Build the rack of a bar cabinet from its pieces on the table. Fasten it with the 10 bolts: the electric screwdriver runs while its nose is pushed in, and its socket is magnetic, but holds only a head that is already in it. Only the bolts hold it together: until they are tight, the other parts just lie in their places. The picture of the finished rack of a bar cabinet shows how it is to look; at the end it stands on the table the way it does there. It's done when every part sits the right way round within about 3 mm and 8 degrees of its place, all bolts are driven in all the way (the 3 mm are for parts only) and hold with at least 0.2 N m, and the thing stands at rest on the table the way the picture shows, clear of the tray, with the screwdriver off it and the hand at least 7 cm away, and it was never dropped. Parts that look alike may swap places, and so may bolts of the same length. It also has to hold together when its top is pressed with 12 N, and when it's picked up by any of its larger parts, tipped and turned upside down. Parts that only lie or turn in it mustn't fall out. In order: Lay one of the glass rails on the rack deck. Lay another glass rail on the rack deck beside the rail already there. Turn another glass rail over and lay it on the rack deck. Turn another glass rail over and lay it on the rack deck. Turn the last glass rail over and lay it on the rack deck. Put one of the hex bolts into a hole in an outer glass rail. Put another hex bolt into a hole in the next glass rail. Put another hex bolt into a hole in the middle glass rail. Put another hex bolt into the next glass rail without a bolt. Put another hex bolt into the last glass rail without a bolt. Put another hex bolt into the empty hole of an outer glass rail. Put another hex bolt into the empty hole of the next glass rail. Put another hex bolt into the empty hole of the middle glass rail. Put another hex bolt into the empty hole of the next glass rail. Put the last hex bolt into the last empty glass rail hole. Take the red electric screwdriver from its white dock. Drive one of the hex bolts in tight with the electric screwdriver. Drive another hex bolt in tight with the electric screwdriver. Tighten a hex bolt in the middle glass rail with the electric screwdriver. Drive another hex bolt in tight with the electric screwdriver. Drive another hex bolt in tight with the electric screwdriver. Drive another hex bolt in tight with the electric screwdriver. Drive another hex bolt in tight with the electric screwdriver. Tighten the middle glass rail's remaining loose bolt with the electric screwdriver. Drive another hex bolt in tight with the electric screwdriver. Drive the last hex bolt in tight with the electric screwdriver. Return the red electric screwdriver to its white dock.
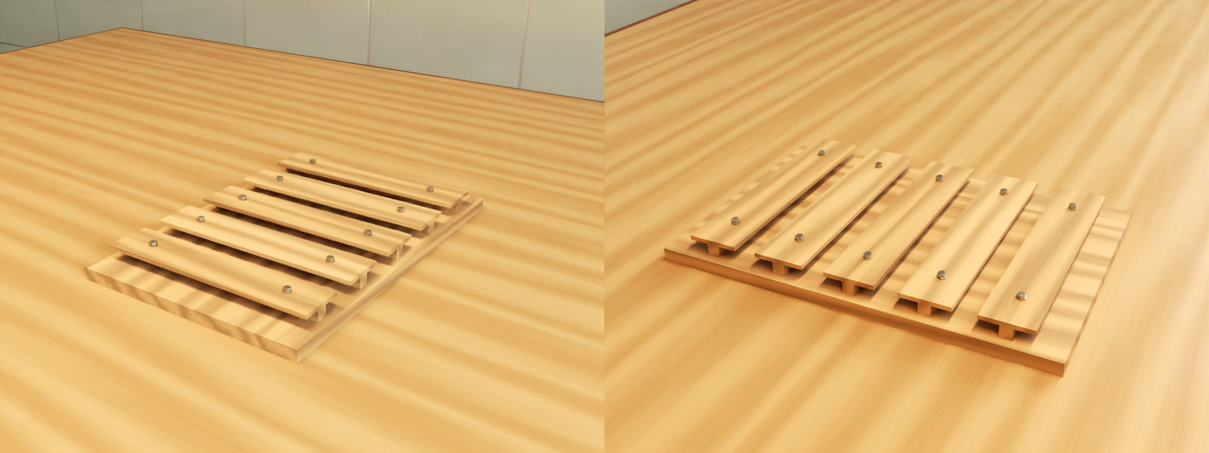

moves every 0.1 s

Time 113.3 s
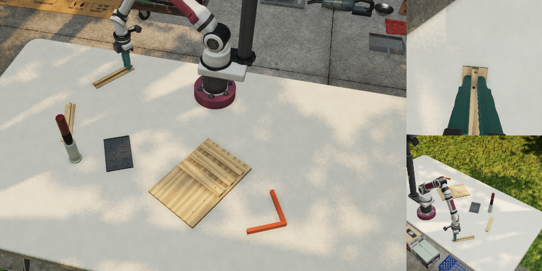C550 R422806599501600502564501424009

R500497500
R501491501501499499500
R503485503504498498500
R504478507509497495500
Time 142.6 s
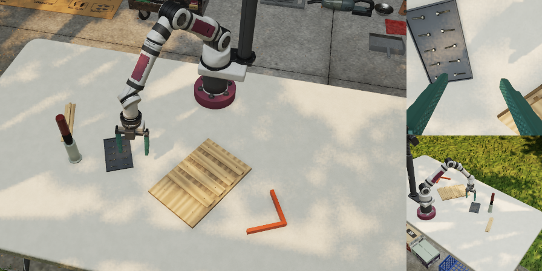C550 R441793476493600495599506489080

R463501523499519501500
R463502522499519501500
R462502522499519502500
R462502523498519502500
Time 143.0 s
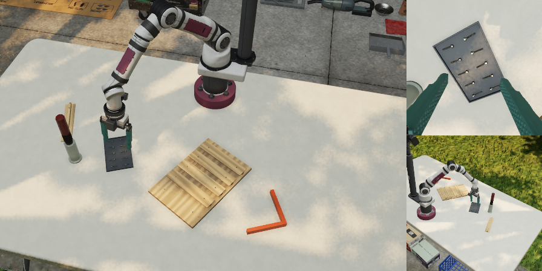C550 R425793486491599495592506462080

R463501524498519501500
R463501523499519501500
R464501523499519501500
R465501523499519501500
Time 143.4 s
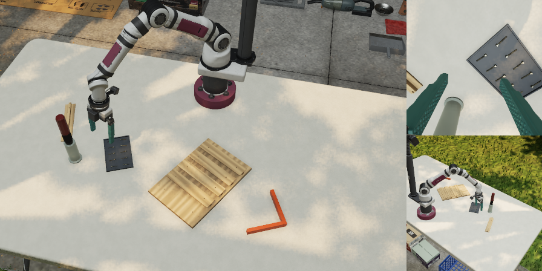C550 R410794496490599495579505438080

R465501522499519502500
R464501522499519502500
R463502522498519501500
R463503521498519501500
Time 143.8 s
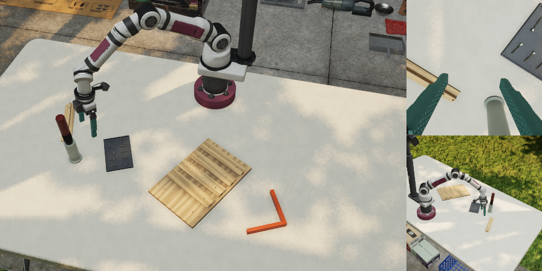C550 R396794505488599496559504419080

R463504520499519501500
R463504521499519502500
R464504522498519502500
R465505522498519502500
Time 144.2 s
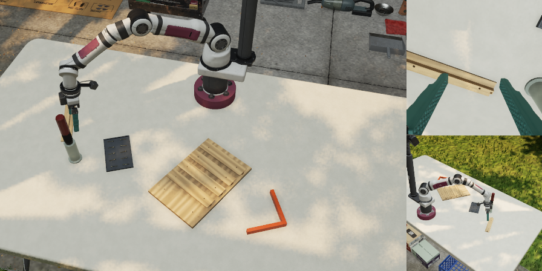C550 R381796514486599497535502406080

R466507521499518501500
R469508519499516501500
R475508515499513501500
R482509510499509502500
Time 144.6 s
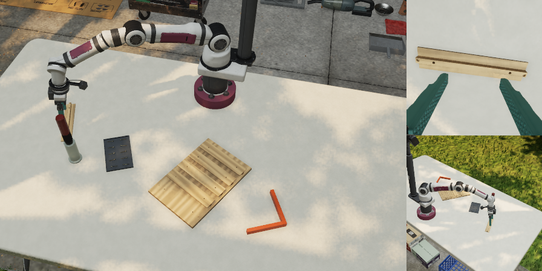C550 R371798520486599499516501401080

R489509505500505501500
R495508501500502501500
R498505499
R499502499
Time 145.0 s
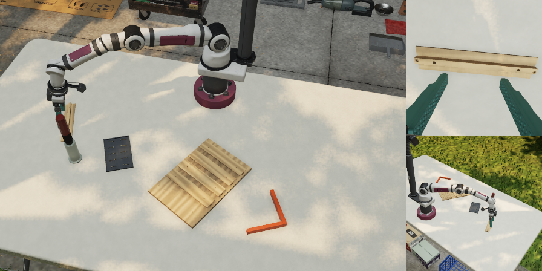C550 R368802522485599499511501401080

hold
hold
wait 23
R500503500
R501507500
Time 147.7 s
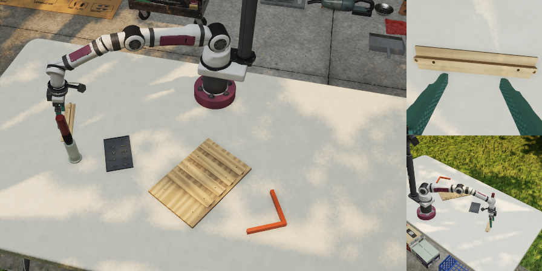C550 R368802522485599499511501401080

R502508500
R502507500
R504505500
R506502500
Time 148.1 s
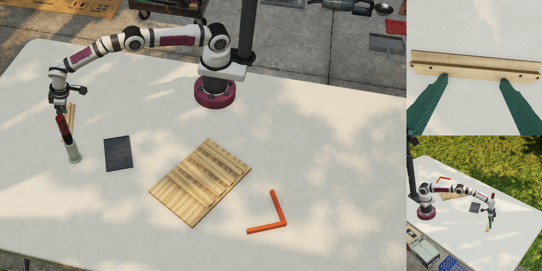C550 R369805522484599499511501401080

R509500500
R512499501
R511499502
R508498501
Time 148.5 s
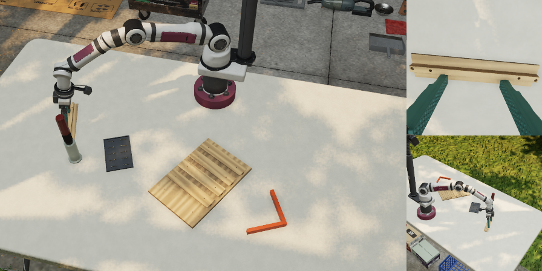C550 R373805522484599499511501401080

R504494500
R501489500
R500487500
R499487500
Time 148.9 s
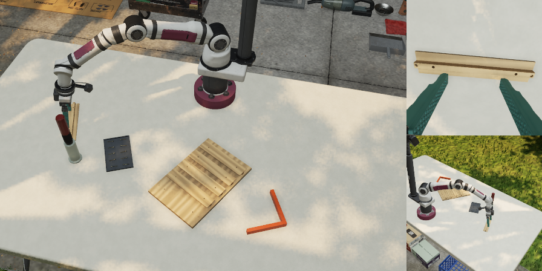C550 R374801522484599499511501401080

R500492500
hold
R500499500
hold
hold
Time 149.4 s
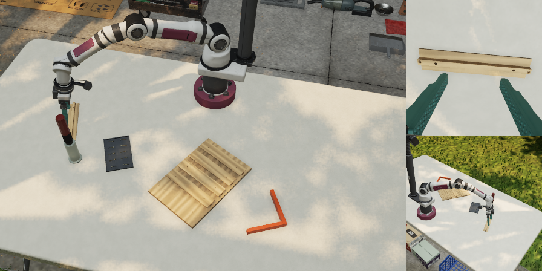C550 R374799522485599499511501401080

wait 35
R500499500500499500500
R500494502501496500500
R501490504501492499500
R501489506501486499500
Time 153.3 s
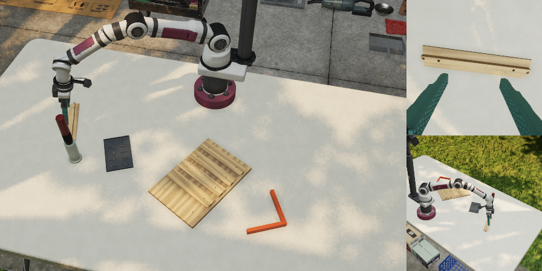C550 R374797523485599499517501401080

R501492507502483499500
R501494507502482498500
R500495508502481498460
R500497508502481498460
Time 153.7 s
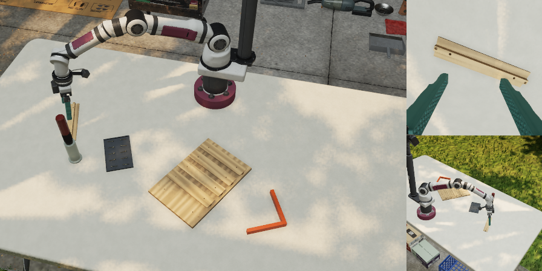C550 R374794526487599498542503409075

R500499508502481498460
R500499508502482499466
R501499508502482499500
R501499507502481499500
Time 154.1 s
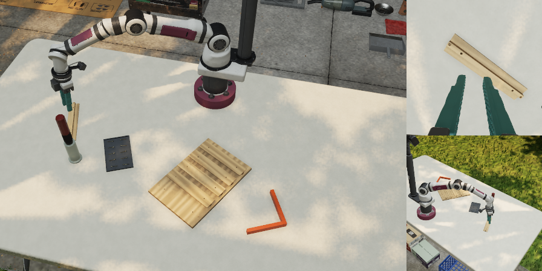C550 R374793529490599497565504424027

R501500507502481498500
R500500508502482498500
R500500508502482498500
R500501508502481499500
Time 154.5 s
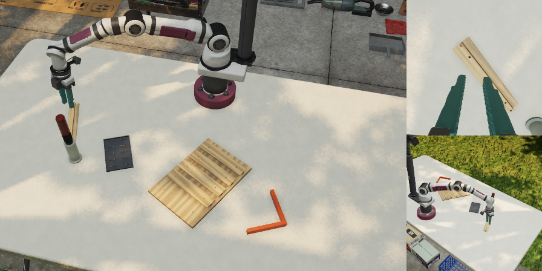C550 R374793532493600498583504444027

R501502508502481499500
R501502508502481499500
R501502507502482498500
R500503507502482498500
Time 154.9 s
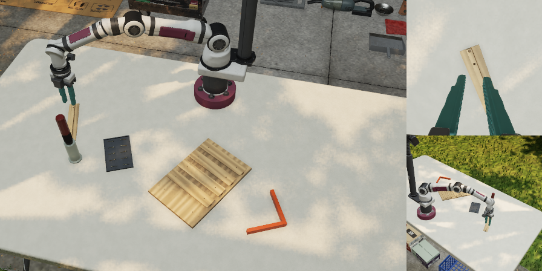C550 R374794536496600499595504470027

R501505507502481499500
R501506507502481499500
R500506508502482499500
R500509507502483499500
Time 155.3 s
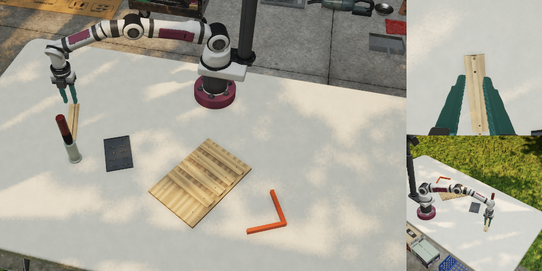C550 R374796539498600501600502497027

R501511505501486499500
R501511503501491499500
R500510501
R499506500500499500500
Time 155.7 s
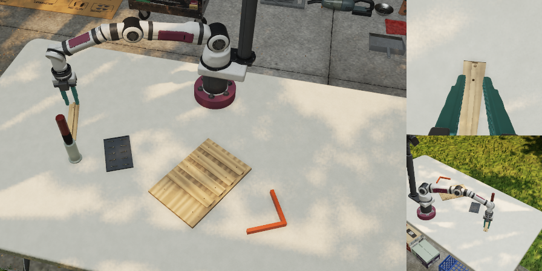C550 R375800540499600502599501511027

hold
hold
hold
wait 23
R500502500
